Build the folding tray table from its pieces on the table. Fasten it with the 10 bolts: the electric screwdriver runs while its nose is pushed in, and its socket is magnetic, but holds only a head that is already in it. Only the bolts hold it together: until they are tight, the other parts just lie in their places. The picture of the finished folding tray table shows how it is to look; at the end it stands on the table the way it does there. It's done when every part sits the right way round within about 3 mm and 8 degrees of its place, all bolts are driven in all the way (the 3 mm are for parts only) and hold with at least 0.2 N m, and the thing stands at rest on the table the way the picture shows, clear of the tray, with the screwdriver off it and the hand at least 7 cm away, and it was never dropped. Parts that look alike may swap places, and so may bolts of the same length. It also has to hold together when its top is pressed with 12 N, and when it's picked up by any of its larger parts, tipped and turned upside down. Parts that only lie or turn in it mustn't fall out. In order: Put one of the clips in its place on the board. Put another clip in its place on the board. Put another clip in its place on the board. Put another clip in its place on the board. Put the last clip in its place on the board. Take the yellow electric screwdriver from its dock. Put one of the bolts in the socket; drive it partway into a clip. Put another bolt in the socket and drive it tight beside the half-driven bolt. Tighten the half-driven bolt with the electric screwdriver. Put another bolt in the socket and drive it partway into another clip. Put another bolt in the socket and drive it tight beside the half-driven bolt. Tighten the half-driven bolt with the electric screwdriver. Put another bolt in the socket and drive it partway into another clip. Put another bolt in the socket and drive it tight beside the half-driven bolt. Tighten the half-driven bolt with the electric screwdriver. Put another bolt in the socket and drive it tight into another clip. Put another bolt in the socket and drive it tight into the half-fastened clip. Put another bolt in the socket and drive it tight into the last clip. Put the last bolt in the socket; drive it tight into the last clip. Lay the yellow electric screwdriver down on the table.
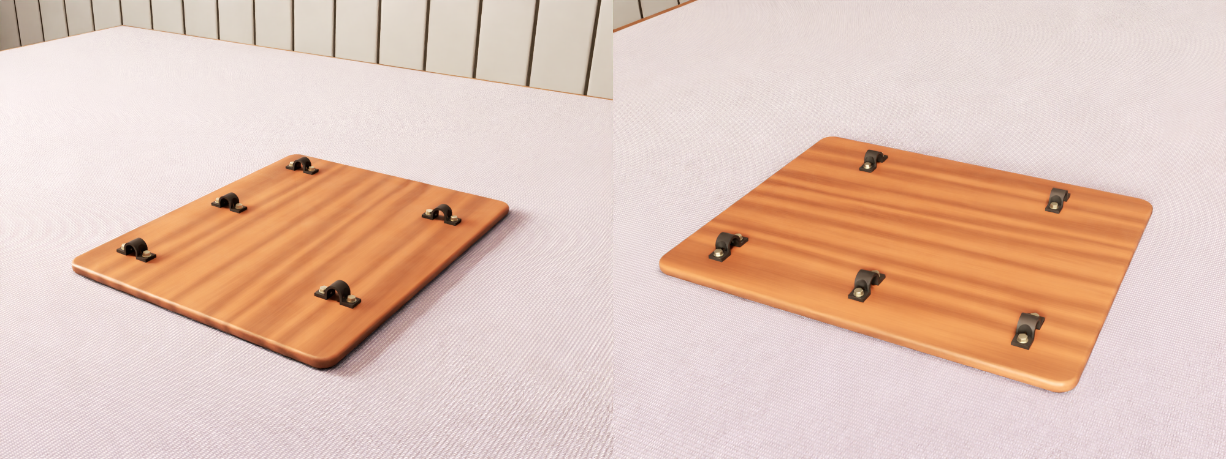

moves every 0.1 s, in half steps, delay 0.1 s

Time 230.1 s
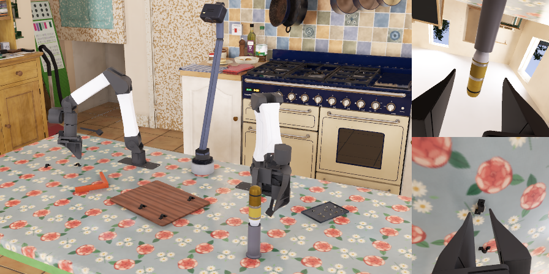C518 R350699785485597480509482402028 L541674605455504411589499455075

R489500496517554486496
R485504497516548492500
R479508497515542496500
R487514497510530497500
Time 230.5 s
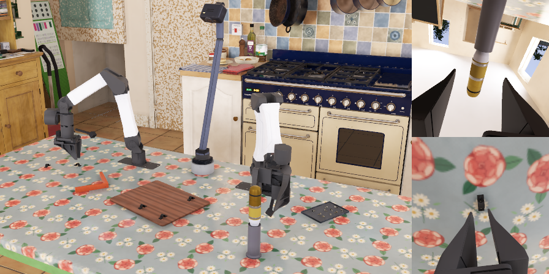C518 R348700784487599495474492404024 L541674605455504411589499455075

R496520498506518495500
R502516499
R502512499
hold
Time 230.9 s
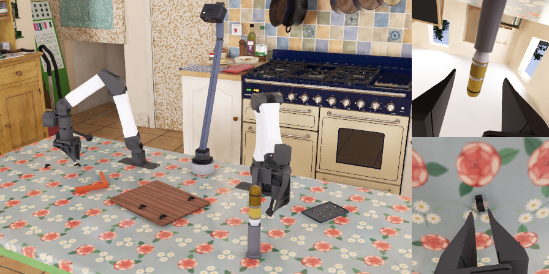C518 R347701784488599500463495407024 L541675605455504411589499455075

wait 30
R503506497503502500500
R503504497503502503500
R503504497504502505500
R503502497
R503508497504502505500
